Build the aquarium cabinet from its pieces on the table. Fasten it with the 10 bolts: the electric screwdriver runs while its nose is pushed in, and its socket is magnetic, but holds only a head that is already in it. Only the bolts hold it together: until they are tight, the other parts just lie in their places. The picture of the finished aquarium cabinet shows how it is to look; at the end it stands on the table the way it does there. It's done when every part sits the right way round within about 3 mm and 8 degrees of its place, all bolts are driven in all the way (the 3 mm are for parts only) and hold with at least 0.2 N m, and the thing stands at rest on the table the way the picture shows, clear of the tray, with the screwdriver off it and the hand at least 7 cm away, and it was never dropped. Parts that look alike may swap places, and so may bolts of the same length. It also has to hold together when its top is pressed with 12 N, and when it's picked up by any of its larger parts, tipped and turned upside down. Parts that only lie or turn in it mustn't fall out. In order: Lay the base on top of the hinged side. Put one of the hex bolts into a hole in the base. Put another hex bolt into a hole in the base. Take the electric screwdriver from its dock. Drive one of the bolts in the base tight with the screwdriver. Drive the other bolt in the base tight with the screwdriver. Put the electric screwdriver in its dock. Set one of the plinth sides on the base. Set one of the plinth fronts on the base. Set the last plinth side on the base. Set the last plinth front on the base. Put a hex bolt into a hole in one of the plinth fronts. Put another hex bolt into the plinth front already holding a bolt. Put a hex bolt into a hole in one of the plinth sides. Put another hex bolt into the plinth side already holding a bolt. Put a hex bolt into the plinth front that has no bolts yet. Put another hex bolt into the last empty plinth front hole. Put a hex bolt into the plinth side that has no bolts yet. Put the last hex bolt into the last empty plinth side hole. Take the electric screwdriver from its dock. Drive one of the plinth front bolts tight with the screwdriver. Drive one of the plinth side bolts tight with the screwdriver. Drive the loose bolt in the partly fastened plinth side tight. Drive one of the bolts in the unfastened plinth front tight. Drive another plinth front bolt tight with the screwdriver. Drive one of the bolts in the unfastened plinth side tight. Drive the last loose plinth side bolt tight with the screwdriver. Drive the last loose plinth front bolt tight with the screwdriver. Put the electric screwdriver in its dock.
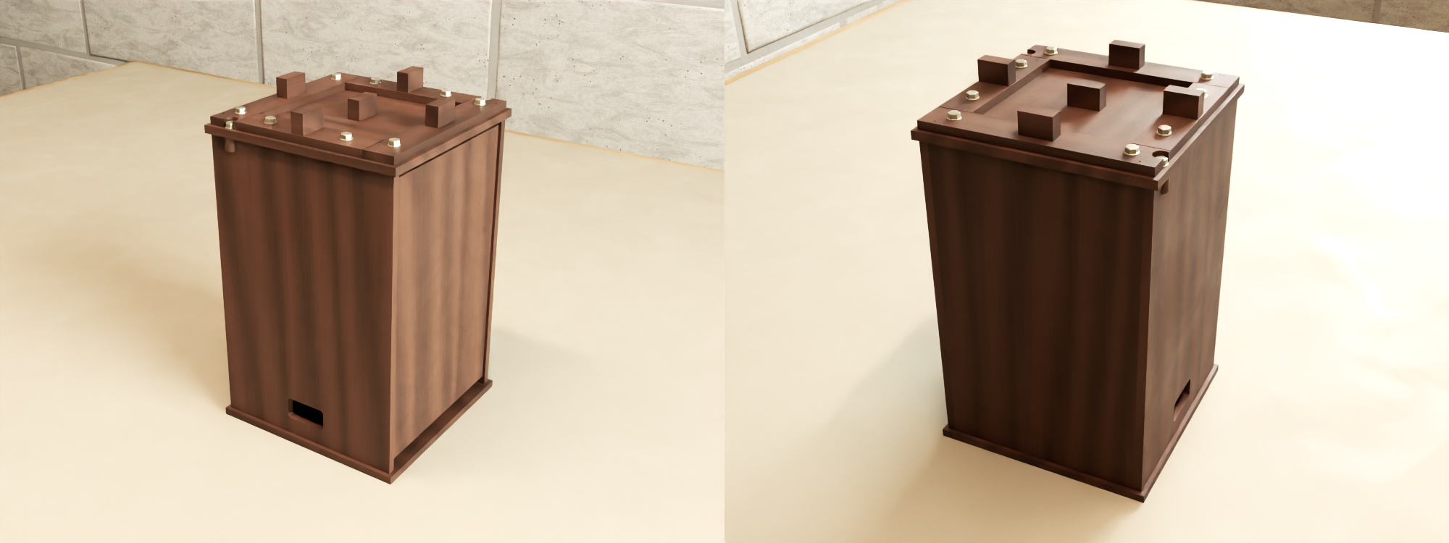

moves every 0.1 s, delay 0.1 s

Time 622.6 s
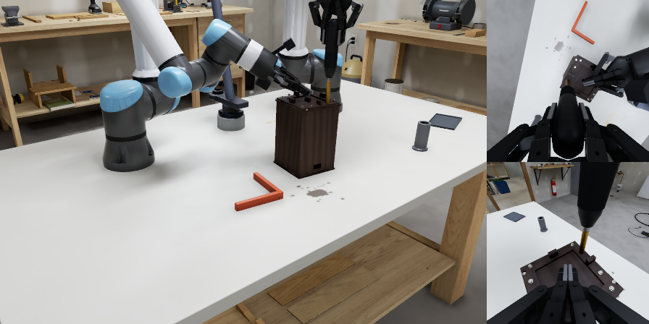C524 R541579540585552492491500400000 L554543532500600500416500555033

hold
hold
hold
hold
hold
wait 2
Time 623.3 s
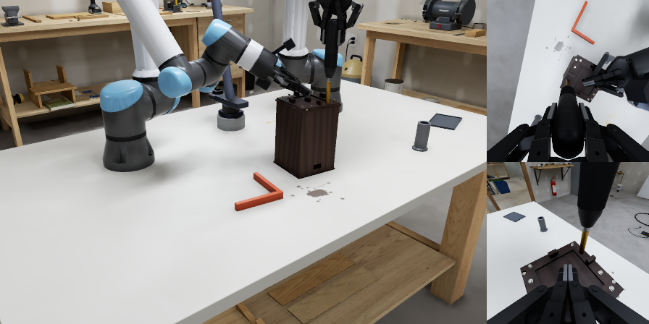C524 R541579540585552492491500400000 L554543532500600500416500555033

hold
hold
hold
hold
hold
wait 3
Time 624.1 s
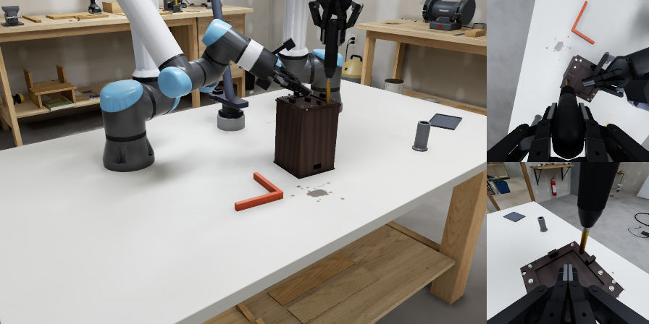C524 R541579540585552492491500400000 L554543532500600500416500555033

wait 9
L500501500
L500498500
L500496500
L500495500
L500491501
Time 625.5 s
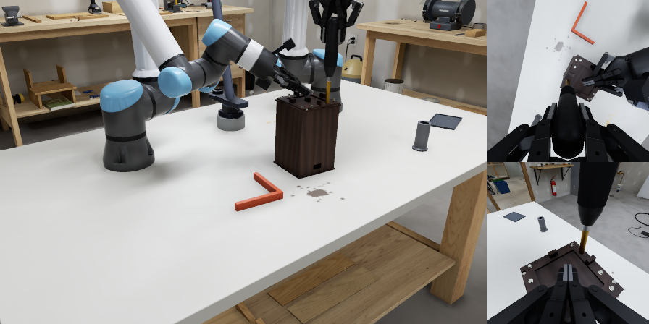C524 R541579540585552492491500400000 L554542533500600500416500555033

L501490501
L505491504
L510493508
L511495510
L510499509
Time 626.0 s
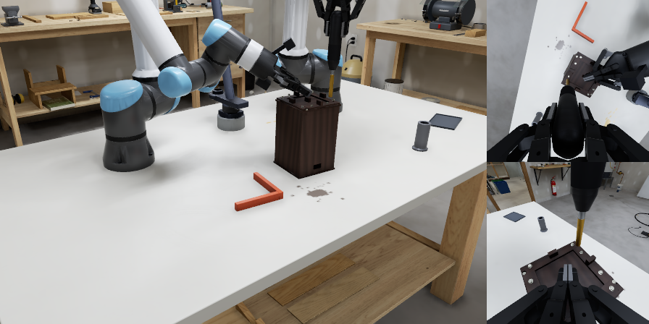C524 R541579540585552492491500400000 L557538535500600499416500555033

L506502506
L502503503
L500502501
L500502500
hold
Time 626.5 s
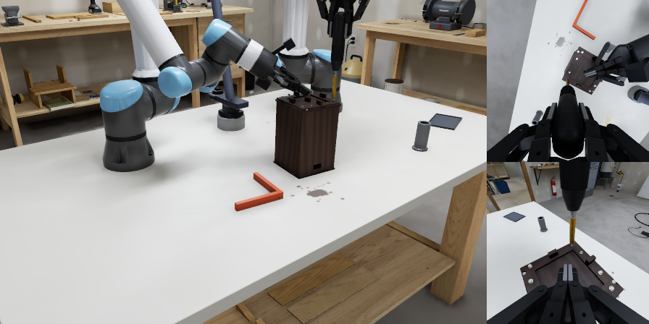C524 R541579540585552492491500400000 L559540537500600500416500555033

L501501500
L501502500
L500502500
L500502500
L500504499
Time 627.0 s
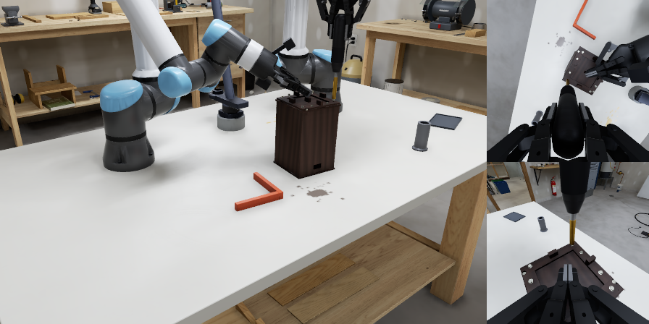C524 R541579540585552492491500400000 L559541537500600499416500555033

L500505499
L500505500
hold
L500504500
L500503500
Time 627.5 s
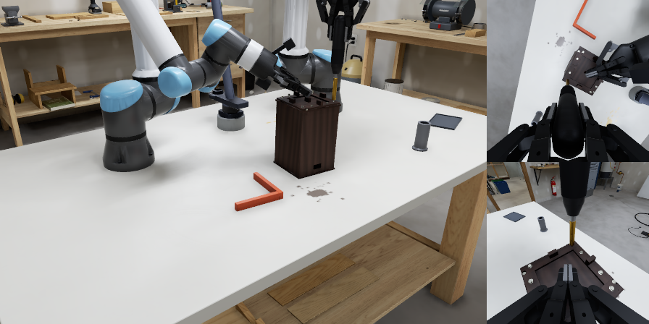C524 R541579540585552492491500400000 L559542537500600500416500555033

hold
hold
hold
L500503500
hold
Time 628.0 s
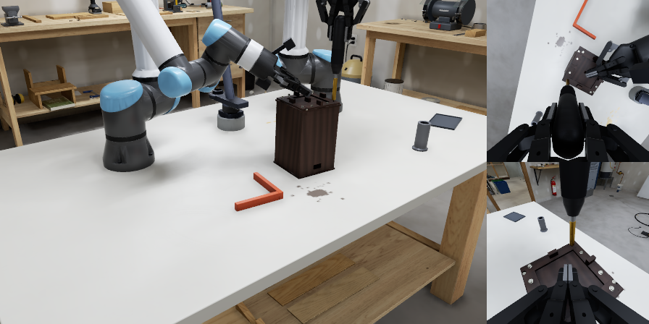C524 R541579540585552492491500400000 L559542537500600499416500555033

L500504500
hold
hold
hold
hold
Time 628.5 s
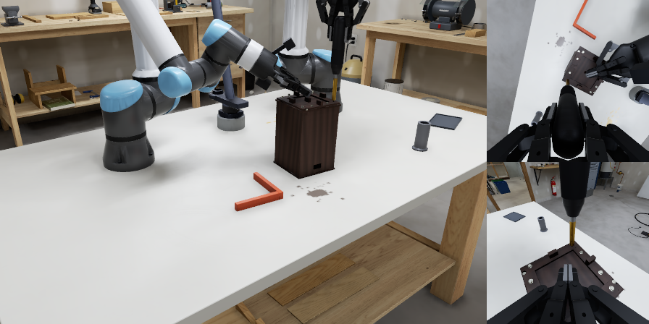C524 R541579540585552492491500400000 L559542537500600499416500555033

hold
L500504500
hold
hold
hold
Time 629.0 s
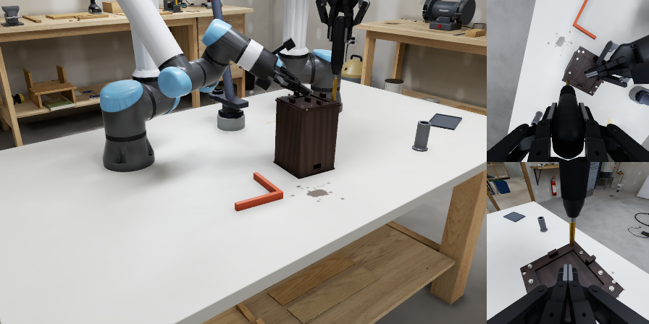C524 R541579540585552492491500400000 L559542537500600499416500555033

hold
hold
hold
hold
L500504500
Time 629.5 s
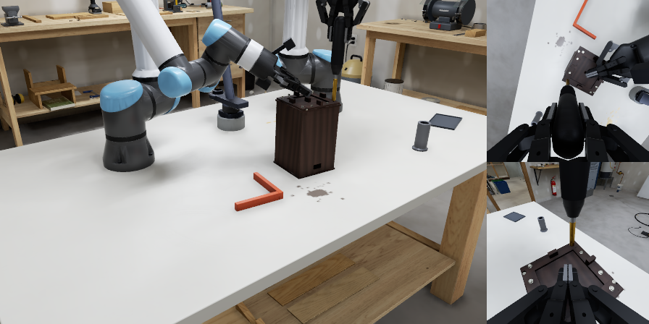C524 R541579540585552492491500400000 L559542537500600499416500555033

hold
hold
L500504500
hold
hold
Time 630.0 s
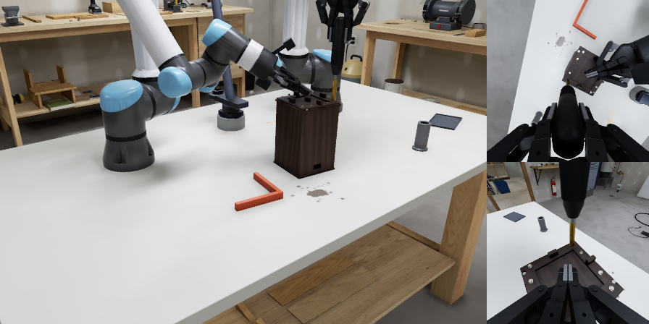C524 R541579540585552492491500400000 L559542537500600499416500555033

hold
hold
hold
L500504500
hold
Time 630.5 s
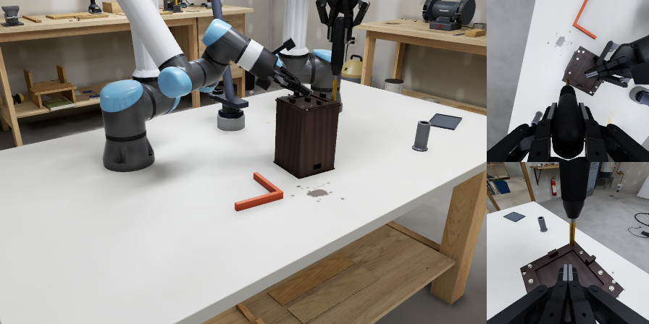C524 R541579540585552492491500400000 L559542537500600499416500555033

L500504499
hold
hold
hold
L500504500
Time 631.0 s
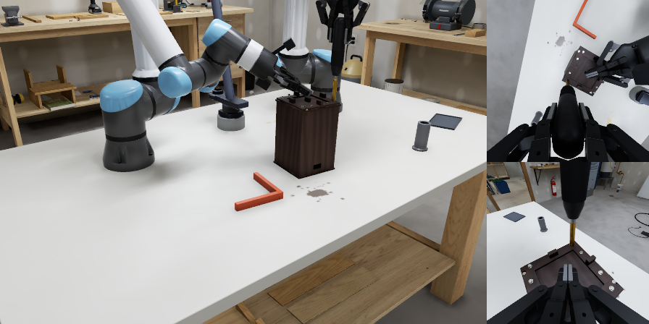C524 R541579540585552492491500400000 L559543537500600500416500555033

hold
hold
hold
hold
hold
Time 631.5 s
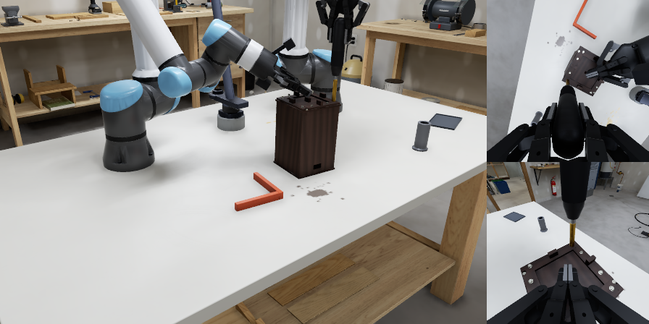C524 R541579540585552492491500400000 L559543537500600500416500555033

hold
hold
hold
hold
L500504500
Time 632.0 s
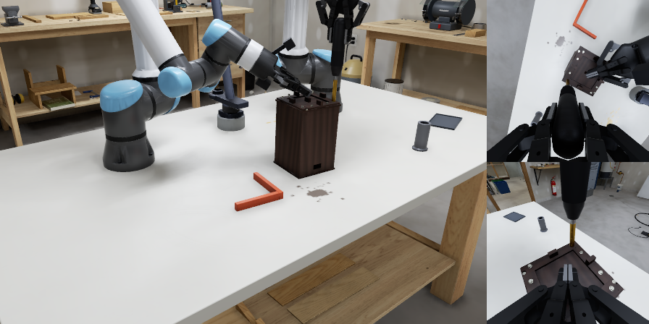C524 R541579540585552492491500400000 L559543537500600500416500555033

hold
hold
hold
hold
hold
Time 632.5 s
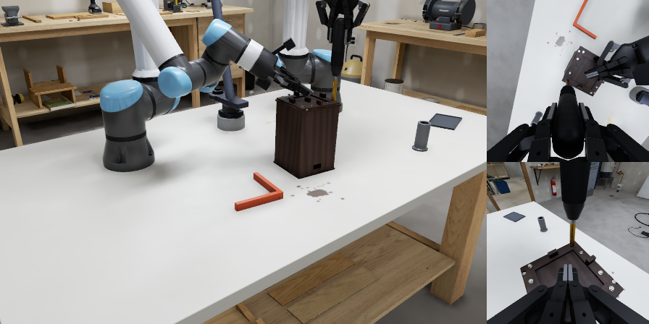C524 R541579540585552492491500400000 L559543537500600500416500555033

hold
hold
hold
hold
hold
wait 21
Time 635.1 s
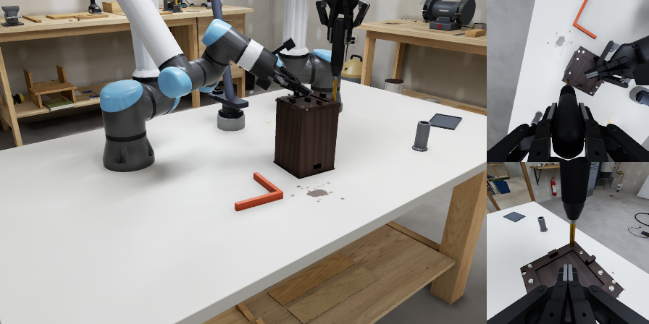C524 R541579540585552492491500400000 L559543537500600500416500555033

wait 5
L499503500
L499501500
L499498500
L500496500
L500493500
L500490501
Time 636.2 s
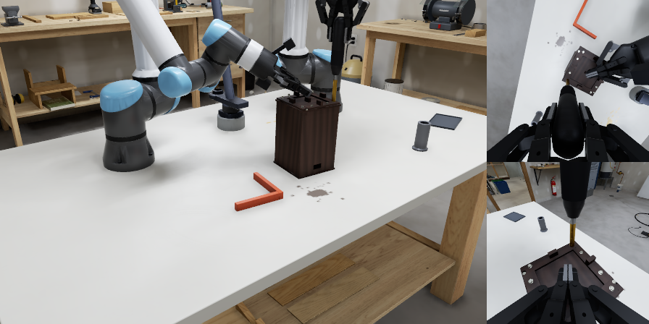C524 R541579540585552492491500400000 L559542537500600500416500555033

L498489503
L494491511
L489491521
L483494531
L478498538
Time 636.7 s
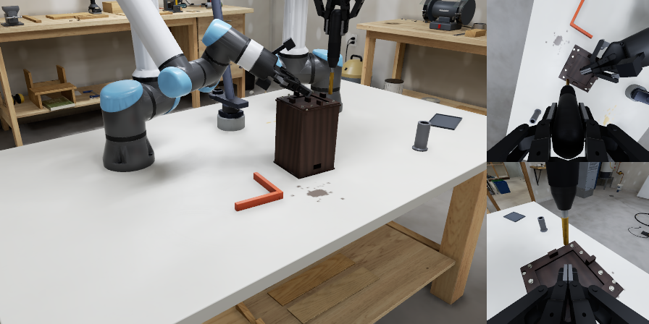C524 R541579540585552492491500400000 L556538542500600500416500555033

L479502535
L485504526
L492504516
L497503507
hold
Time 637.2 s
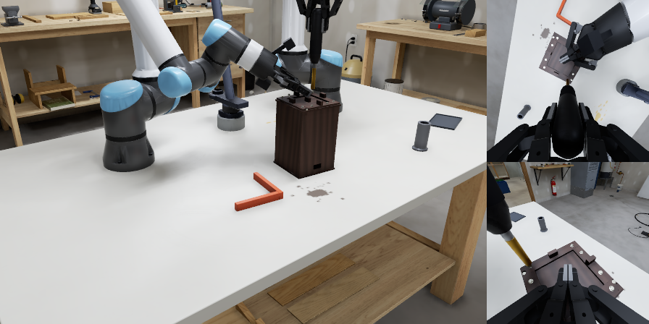C524 R541579540585552492491500400000 L548539558500600499416500555033

R500502500 L500501499
L501501499
L501501499
L500501499
L500502500
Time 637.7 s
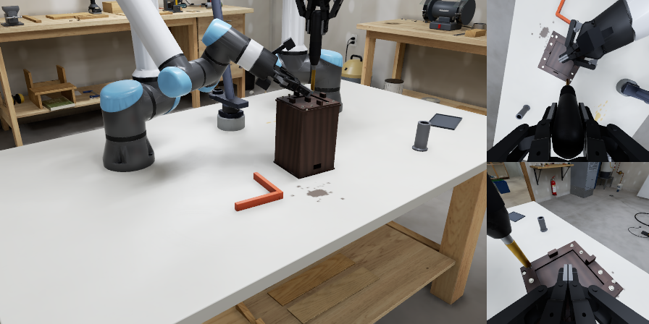C524 R540579540585553492491500400000 L548540558500600500416500555033

L500502500
L500503500
L500505500
L500505500
L500504500
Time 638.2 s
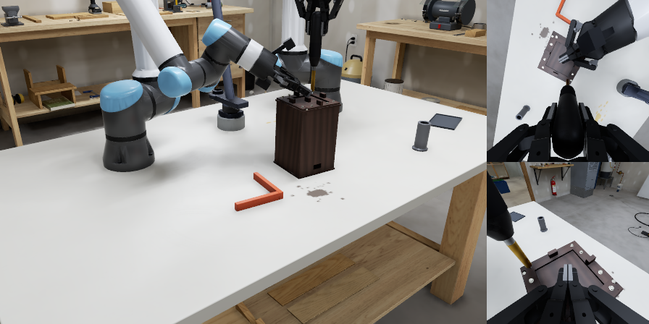C524 R540579540585553492491500400000 L548541558500600499416500555033

L500504500
hold
hold
hold
hold
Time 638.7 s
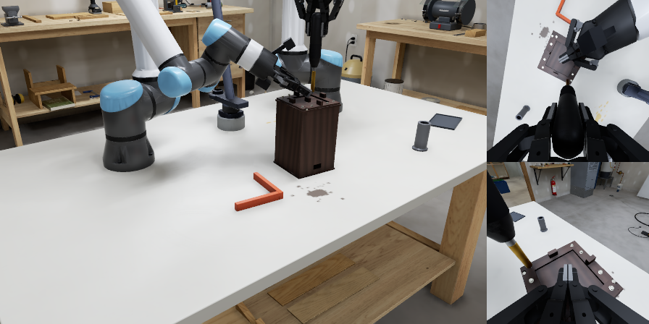C524 R540579540585553492491500400000 L548542557500600499416500555033

hold
hold
L500503500
L500504500
hold
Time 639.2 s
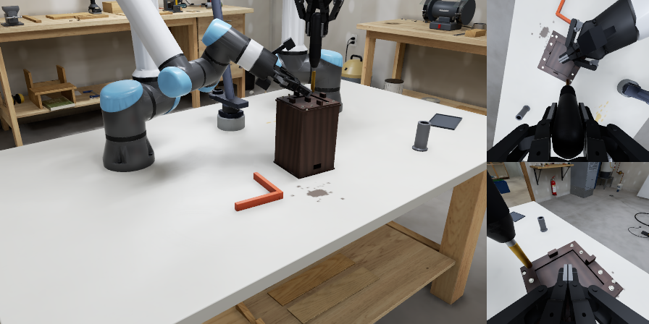C524 R540579540585553492491500400000 L548542557500600499416500555033

hold
hold
hold
hold
hold
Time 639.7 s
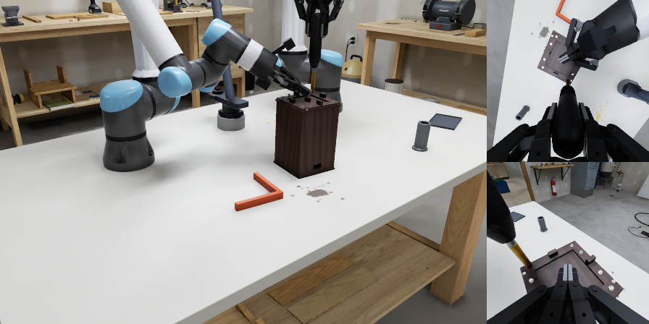C524 R540579540585553492491500400000 L548542557500600499416500555033

L500503500
hold
hold
L500503500
hold
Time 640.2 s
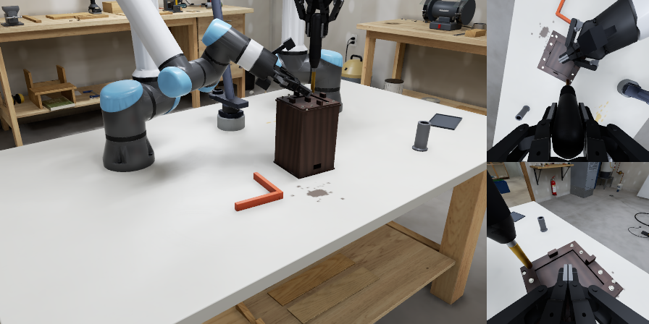C524 R540579540585553492491500400000 L548542557500600499416500555033

hold
hold
L500503500
L500504500
hold
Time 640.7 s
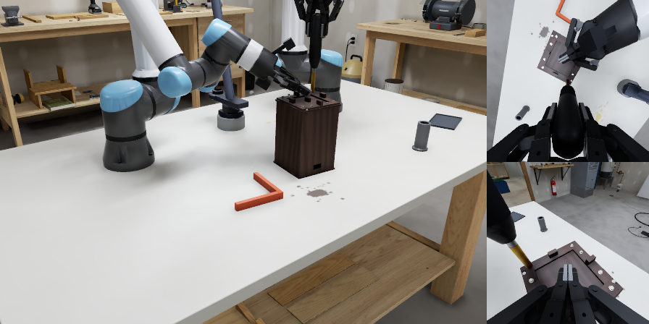C524 R540579540585553492491500400000 L548542557500600499416500555033

hold
hold
hold
hold
hold
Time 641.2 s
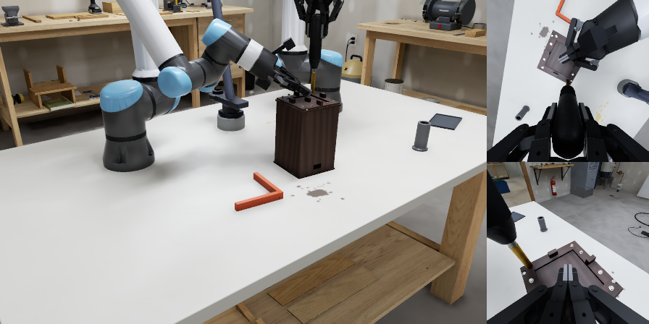C524 R540579540585553492491500400000 L548543557500600500416500555033

hold
hold
hold
L500503500
hold
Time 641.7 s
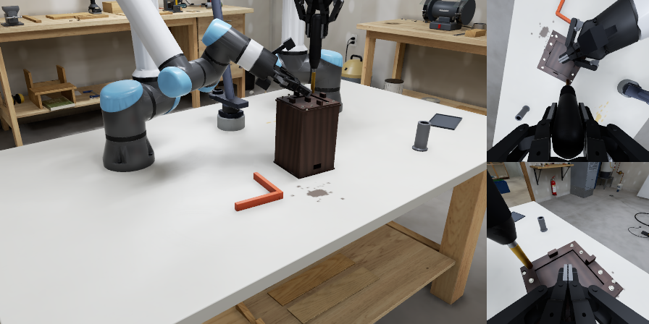C524 R540579540585553492491500400000 L548543557500600500416500555033

L500503500
hold
L500504500
hold
hold
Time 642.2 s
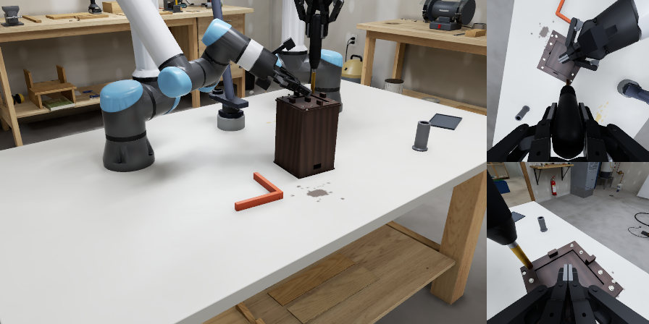C524 R540579540585553492491500400000 L548543557500600500416500555033

hold
L501503500
hold
hold
L500504500
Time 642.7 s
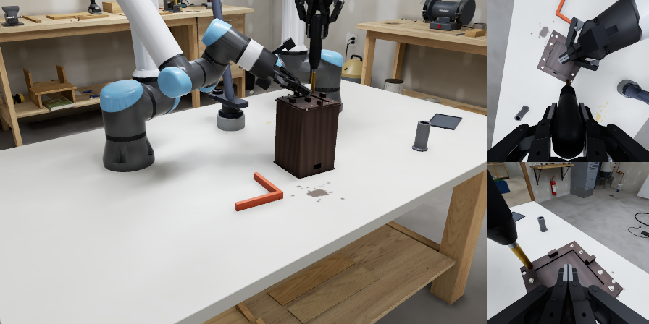C524 R540579540585553492491500400000 L548543557499600500416500554033

hold
hold
hold
hold
hold
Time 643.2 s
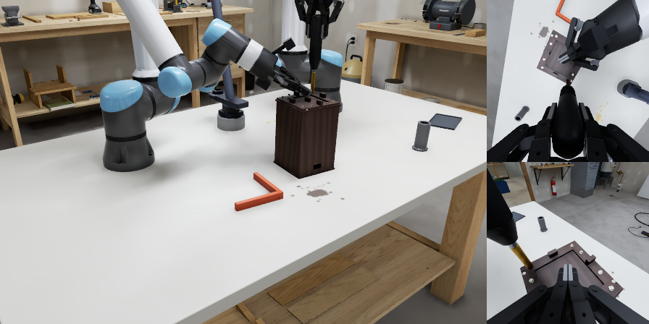C524 R540579540585553492491500400000 L548543557499600500416500555033

hold
hold
hold
hold
hold
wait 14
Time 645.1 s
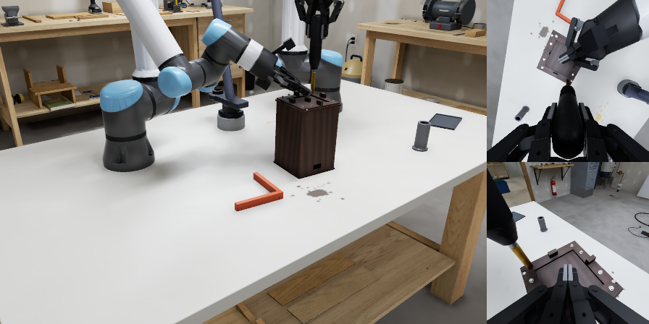C524 R541579540585553492491500400000 L548543557499600500416500555033

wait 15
L500501500
L500498500
L500495500
L500493500
L500490500
L499491500
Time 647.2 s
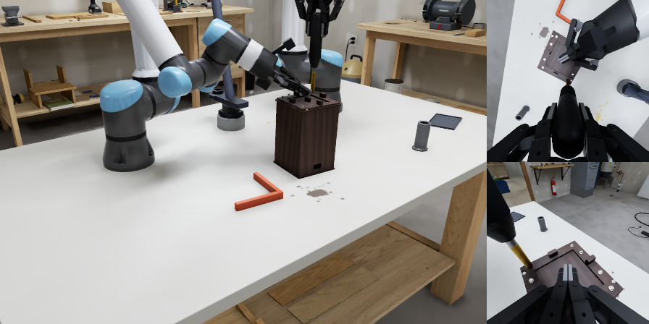C524 R541579540585553492491500400000 L548541557500600500416500555033

R500501500 L496492499
R500501500500500501514 L492492498
R500499500500500501503 L488494496
R500497501 L486498495
R500496500500497500500 L489500496
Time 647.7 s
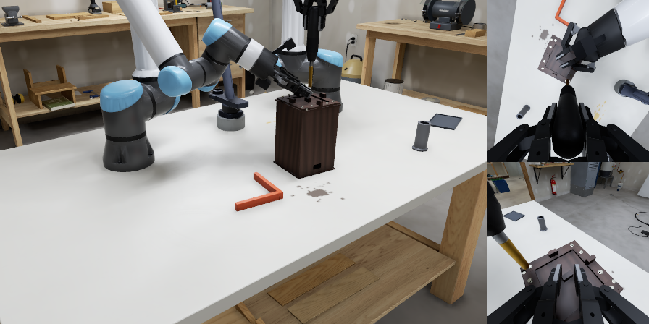C524 R540579540584553492491500400020 L545538557500600500416500555033

R500498500500494500500 L494501497
R500500499500488500500 L497501498
R501500498500481500500
R501500498500474500500 L500499500
R500499499500470500492
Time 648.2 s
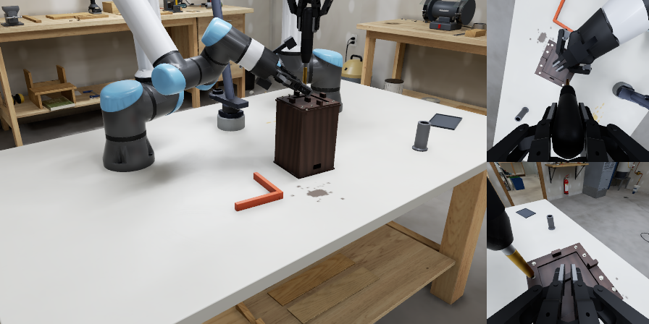C524 R541578540584553507509500400008 L541538555500600500416500555033

R500498498501469500500
R500499498501468500500
R500499498500469501500
R500499499500469501500
R500499500500472501500
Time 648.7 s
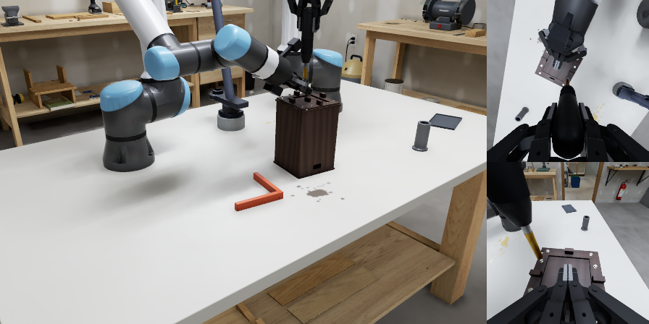C524 R541578539568553551560499420000 L541538555500600500416500555033

R499500500500475501500
R499500500500481501500
R500500500500488501500
R500500500500493501500
hold
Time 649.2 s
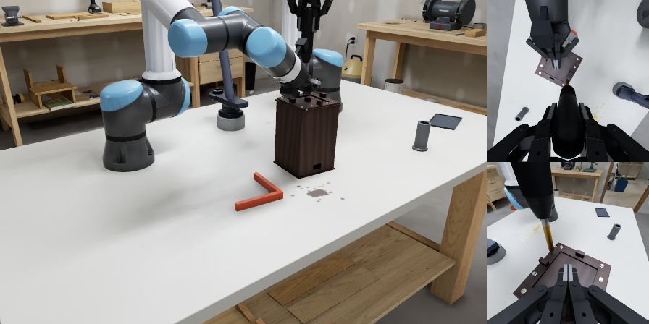C524 R541577539543553573586499449000 L541538555500600500416500555033

hold
hold
hold
hold
R500500500
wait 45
L500500501
R501502501 L501501501
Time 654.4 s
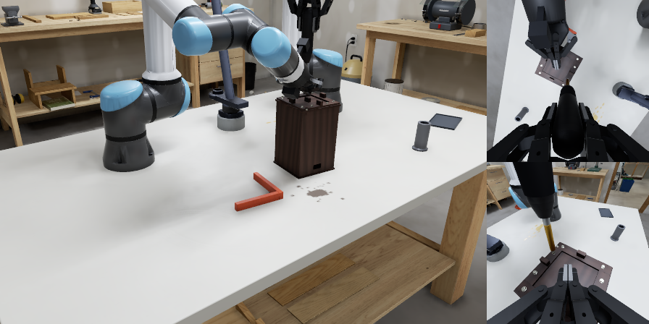C524 R541577539541553574587500451000 L541538555500600500416500555033

R501503501 L501502500
R500503500 L501503500
R500503500 L500503500
R500504500
R500504501 L499501500
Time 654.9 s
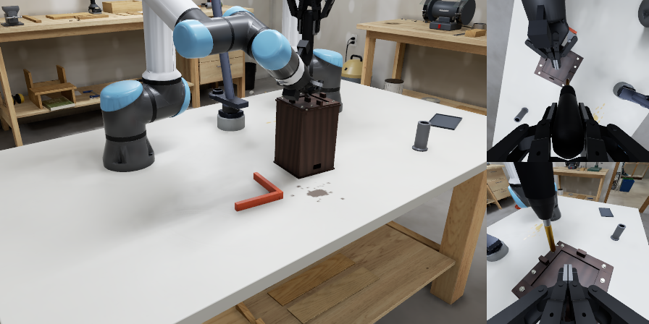C524 R541579539541553574587500451000 L542540555500600500416500555033

L499502500
L499503500
L500503501
L500505501
L500505500
